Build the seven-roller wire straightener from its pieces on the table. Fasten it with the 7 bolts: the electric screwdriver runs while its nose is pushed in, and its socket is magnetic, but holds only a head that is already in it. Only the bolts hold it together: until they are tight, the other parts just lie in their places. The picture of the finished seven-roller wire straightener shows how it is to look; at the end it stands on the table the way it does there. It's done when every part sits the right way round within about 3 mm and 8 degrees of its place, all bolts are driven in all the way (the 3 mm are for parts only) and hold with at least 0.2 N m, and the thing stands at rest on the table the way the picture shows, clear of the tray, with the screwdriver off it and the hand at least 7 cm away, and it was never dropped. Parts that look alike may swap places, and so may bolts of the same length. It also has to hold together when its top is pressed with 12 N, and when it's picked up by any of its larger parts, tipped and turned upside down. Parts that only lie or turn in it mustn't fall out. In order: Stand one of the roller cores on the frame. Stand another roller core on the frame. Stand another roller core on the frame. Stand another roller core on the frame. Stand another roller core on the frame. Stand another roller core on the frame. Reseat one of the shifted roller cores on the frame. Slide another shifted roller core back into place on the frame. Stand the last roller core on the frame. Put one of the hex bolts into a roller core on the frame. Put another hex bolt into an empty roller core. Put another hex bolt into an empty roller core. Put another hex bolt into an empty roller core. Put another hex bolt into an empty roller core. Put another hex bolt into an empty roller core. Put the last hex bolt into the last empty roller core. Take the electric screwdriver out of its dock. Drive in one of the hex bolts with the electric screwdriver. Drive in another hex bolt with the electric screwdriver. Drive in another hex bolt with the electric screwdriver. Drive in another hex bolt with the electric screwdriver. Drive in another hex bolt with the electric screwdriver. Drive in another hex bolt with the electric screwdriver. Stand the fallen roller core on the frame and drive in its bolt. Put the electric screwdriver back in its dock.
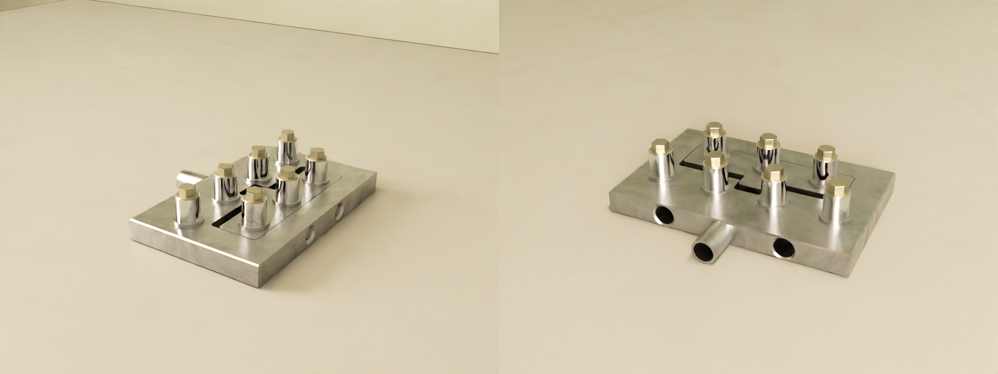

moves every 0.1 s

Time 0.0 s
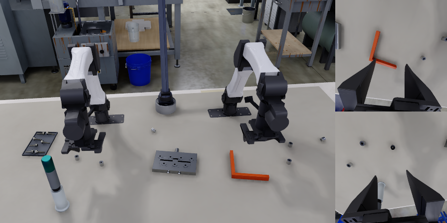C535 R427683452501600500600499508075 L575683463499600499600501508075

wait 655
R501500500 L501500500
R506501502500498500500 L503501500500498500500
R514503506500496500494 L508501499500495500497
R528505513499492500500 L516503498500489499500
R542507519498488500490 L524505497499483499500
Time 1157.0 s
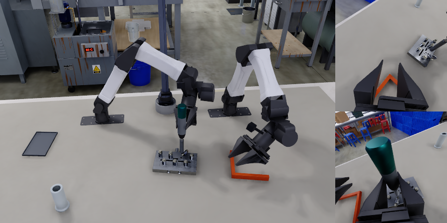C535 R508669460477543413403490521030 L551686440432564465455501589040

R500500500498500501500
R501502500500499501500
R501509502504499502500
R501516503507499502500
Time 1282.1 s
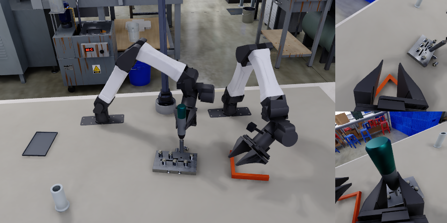C535 R508670460476542413403491522030 L551686440432564465455500589040

R500516503507499501500
R501516503507499501500
R502510501
R502506500
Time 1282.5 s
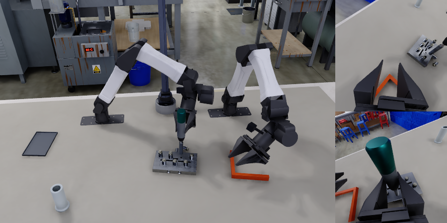C535 R507675461476549416403489521030 L551686440432564465455500589040

hold
hold
R501497498
R501496498497500501500
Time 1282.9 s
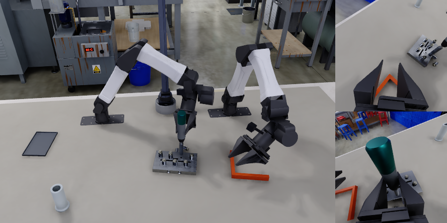C535 R508676462476551417403488520030 L551686440432564465455500589040

hold
R501496498
R500495498497500501500
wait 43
R501494498
R500492498496500501500
R500489497495500501500
R499485497493500501500
R499481496491500501500
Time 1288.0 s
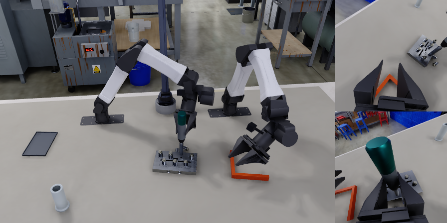C535 R508676461476550417403488520030 L551686440432564465455500589040

R499476495488501501500
R498471495486501501500
R498468495485501500500
R497467495485501500500
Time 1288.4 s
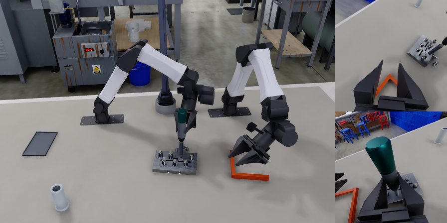C535 R508673461476546414403489521030 L551686440432564465455500589040

R497467496486501500500
R497469496487501500500
R498472496
R499474497
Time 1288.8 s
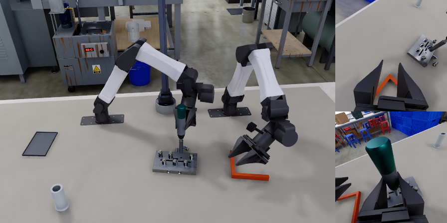C535 R507669460476541412403491522030 L551686440432564465455500589040

R499475497
R499477497
hold
hold
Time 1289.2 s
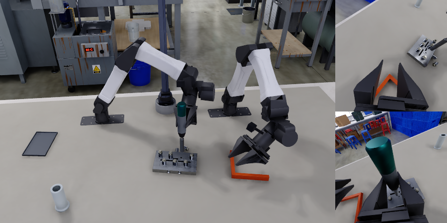C535 R508667460477541412403492522030 L551686440432564465455500589040

hold
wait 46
R498486500
R498487501
R498488502
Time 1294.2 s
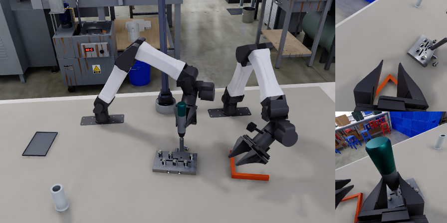C535 R508666460477541412403492522030 L551686440432564465455500589040

R498490502
R498491502
R498491502
R498491501
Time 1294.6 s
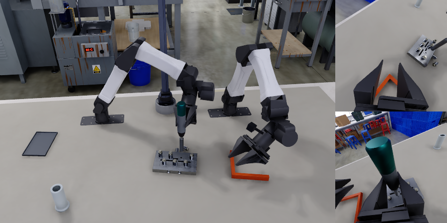C535 R508667461477541412403492522030 L551686440432564465455500589040

R498491501
R498491500
hold
hold
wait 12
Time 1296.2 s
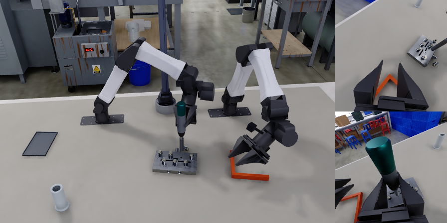C535 R508667461477541412403492522030 L551686440432564465455500589040

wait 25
R499491498
hold
R499492497
R500493496
R500494496
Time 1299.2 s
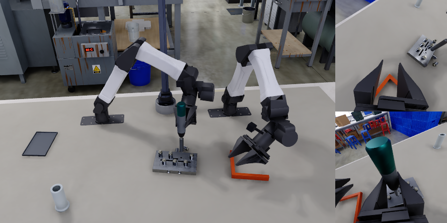C535 R508668461476541412403492522030 L551686440432564465455500589040

R501495497
R501496498495501502500
R501497498497501502500
R500497499
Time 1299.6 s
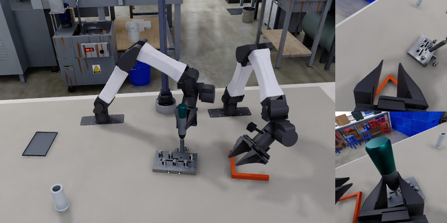C535 R508669460476541412403491522030 L551686440432564465455500589040

R498497499498500501500
hold
R497499499500500500500
R499503500503500500500
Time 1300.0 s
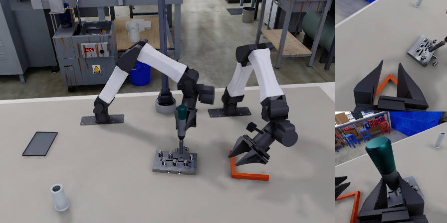C535 R508671460475542412403490522030 L551686440432564465455500589040

R500509501506500499500
R500513502507499500500
R501513503507499500500
R501509502
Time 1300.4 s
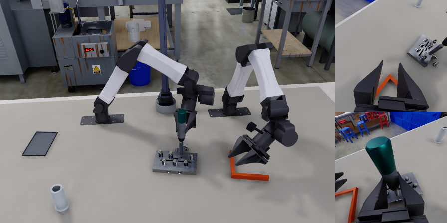C535 R508675461476549416403488521030 L551686440432564465455500589040

R501503500
R501500499
R501498498498500501500
hold
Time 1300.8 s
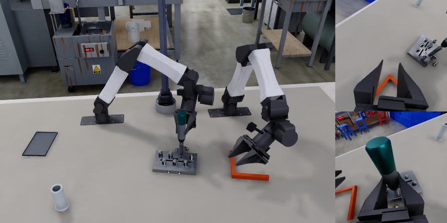C535 R508676462476551417403488521030 L551686440432564465455500589040

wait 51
R500493498496500501500
R500490497495500501500
R500486497493500501500
R499481496491500501500
R499476495488501501500
R498471495486501501500
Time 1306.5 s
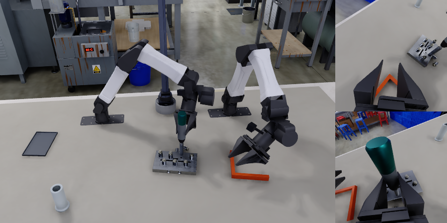C535 R508676461476550417403488521030 L551686440432564465455500589040

R498468495485501500500
R496467495485501500500
R496468496486502500500
R497470497487502500500
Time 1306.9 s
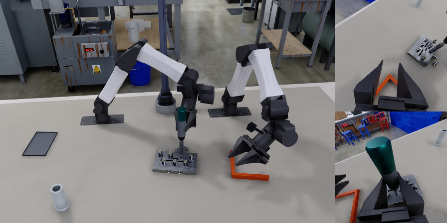C535 R508672461476545414403490521030 L551686440432564465455500589040

R498473497
R498474497
R498477497
R498479497
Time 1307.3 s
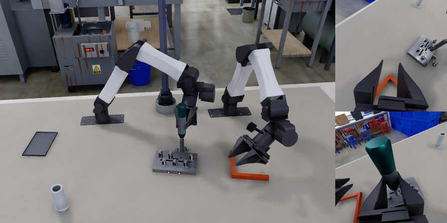C535 R508668460476541412403492523030 L551686440432564465455500589040

R498481498
R498483498
hold
hold
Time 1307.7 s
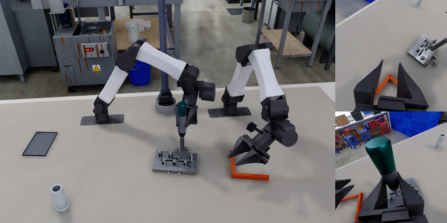C535 R508666460476541412403492523030 L551686440432564465455500589040

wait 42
R498487499
R498488500
R498489501
R498491502
R498492502
R499493501
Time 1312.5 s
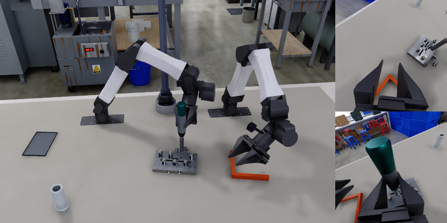C535 R508667461476541412403492523030 L551686440432564465455500589040

hold
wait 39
R499490499
R499491499
R499492499
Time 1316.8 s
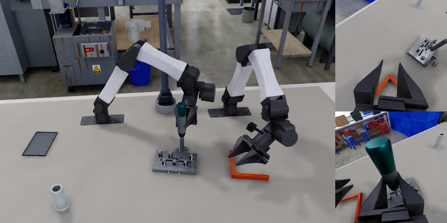C535 R508667461476541412403492523030 L551686440432564465455500589040

R499493499
R500494499
R500495499495500501500
R501496499496500501500
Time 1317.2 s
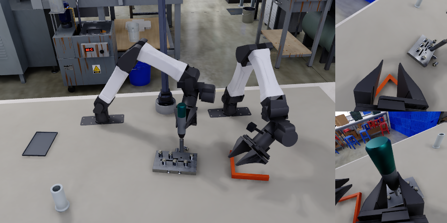C535 R508668461475541412403491523030 L551686440432564465455500589040

R501497499497500501500
R501497499
R500496498498500501500
R499495498
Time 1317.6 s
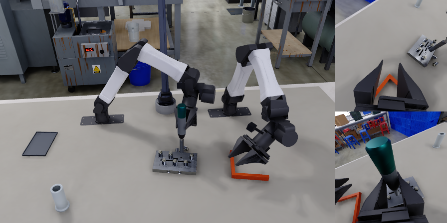C535 R508669461475541412403491523030 L551686440432564465455500589040

hold
R499495498
R498495499498499500500
R499499499500499500500
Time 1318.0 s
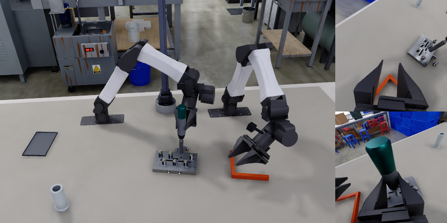C535 R507670461475542413403490523030 L551686440432564465455500589040

R500505501504499500500
R501510501506499499500
R501513502507499500500
R501511502506499500500
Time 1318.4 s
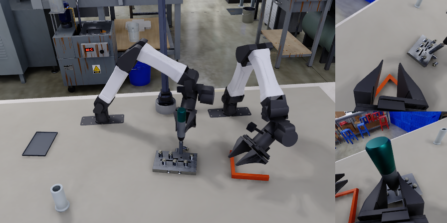C535 R507673461475546415403489522030 L551686440432564465455500589040

R502506501
hold
R501499499
R501497498498500501500
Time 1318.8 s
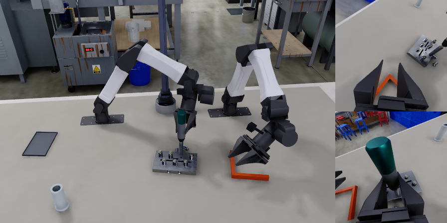C535 R508676462476551417403488521030 L551686440432564465455500589040

R501497498497500501500
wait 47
R500492498496500501500
R500490497495500501500
R500486496493500500500
R499481496491501500500
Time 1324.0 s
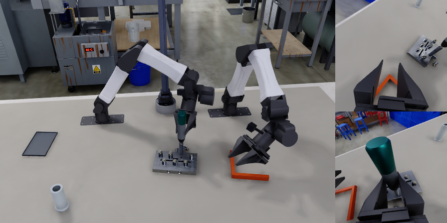C535 R508676462476551417403488521030 L551686440432564465455500589040

R499477495488501500500
R498472495486501500500
R497469495485501501500
R497467495485501500500
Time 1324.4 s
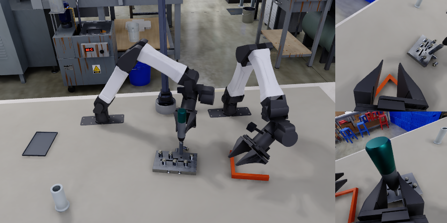C535 R508674461476547415403489521030 L551686440432564465455500589040

R497467495486501500500
R497469496487502500500
R498471497
R498473497
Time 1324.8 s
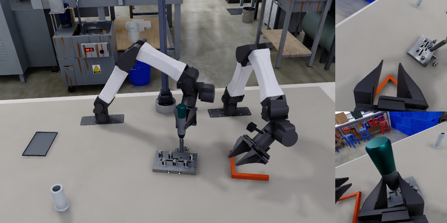C535 R508668460476542412403491523030 L551686440432564465455500589040

R498477498
R498479497
hold
hold
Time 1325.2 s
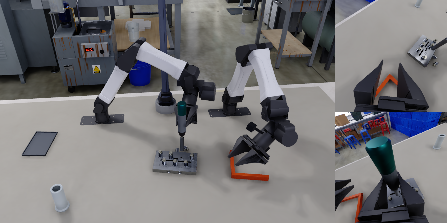C535 R508666460475541412403491523030 L551686440432564465455500589040

hold
hold
R498486499493500501500
hold
hold
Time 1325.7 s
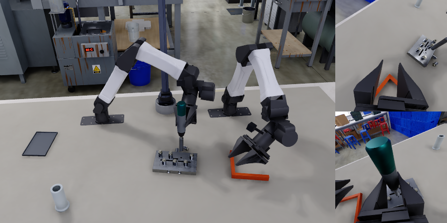C535 R507666460475541412403491523030 L551686440432564465455500589040

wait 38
R500487499
R500489500
R501491501
R501494501
R501495501
R502495501
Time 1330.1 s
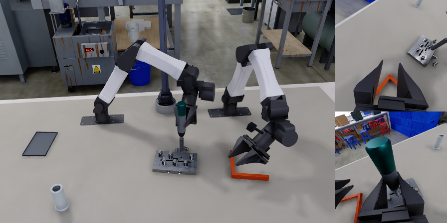C535 R508667461476541412403491522030 L551686440432564465455500589040

R501493500
hold
hold
hold
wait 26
